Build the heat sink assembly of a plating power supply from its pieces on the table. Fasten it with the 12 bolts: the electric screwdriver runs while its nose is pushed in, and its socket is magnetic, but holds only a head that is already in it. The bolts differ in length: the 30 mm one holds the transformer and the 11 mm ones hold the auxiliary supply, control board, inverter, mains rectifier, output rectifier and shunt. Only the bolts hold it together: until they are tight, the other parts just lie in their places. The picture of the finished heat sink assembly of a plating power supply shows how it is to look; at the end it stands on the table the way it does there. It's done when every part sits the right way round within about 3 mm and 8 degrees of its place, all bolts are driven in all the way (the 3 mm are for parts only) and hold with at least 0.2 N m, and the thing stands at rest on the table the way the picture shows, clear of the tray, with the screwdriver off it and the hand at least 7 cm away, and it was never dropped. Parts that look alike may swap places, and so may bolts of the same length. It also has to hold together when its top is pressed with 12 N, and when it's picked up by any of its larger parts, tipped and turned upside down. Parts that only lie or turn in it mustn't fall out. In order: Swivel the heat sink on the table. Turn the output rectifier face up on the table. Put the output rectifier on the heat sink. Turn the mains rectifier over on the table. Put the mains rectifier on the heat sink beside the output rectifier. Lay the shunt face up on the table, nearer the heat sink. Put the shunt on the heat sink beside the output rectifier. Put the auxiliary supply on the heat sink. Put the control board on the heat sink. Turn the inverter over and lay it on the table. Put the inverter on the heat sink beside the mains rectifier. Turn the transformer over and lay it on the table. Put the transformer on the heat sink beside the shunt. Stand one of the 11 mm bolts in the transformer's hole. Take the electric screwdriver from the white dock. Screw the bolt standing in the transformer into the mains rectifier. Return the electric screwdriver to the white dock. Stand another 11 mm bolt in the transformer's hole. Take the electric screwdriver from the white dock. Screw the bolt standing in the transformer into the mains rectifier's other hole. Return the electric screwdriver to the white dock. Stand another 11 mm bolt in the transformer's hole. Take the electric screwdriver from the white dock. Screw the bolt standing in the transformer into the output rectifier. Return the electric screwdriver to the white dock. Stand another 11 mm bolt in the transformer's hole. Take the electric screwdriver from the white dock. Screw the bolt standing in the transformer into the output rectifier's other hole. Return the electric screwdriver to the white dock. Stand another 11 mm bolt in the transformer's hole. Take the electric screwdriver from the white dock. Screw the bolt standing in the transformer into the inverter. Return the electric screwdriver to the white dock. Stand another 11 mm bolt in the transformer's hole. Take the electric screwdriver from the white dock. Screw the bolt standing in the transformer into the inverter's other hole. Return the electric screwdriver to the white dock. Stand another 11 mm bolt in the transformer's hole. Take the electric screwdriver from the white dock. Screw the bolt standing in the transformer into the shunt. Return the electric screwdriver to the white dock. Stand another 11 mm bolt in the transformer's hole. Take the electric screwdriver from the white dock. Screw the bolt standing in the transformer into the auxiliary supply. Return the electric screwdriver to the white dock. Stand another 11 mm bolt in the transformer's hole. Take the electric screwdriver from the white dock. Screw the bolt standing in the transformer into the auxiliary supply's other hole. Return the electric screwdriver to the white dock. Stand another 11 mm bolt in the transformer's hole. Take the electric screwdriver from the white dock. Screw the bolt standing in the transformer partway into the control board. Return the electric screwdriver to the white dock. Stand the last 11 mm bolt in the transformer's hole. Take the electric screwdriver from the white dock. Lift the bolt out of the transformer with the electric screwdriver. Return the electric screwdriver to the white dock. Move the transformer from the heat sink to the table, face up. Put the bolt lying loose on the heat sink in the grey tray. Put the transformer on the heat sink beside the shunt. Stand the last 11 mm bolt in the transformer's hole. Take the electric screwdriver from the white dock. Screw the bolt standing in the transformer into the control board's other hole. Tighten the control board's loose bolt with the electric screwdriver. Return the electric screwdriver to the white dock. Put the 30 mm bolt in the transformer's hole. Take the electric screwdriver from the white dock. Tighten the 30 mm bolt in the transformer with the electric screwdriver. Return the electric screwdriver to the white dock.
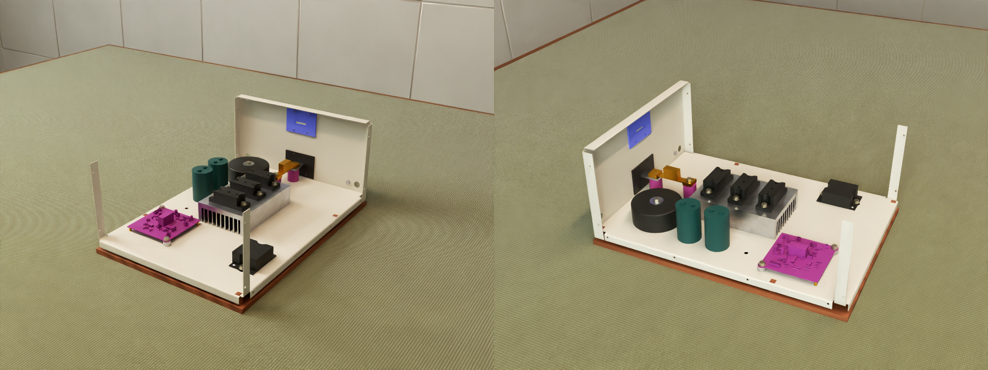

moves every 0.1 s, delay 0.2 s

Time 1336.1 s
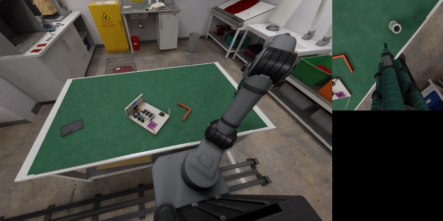C553 R618626375499600499600501495030e581547330

R518527500
R509529500
R502531500
R499532500
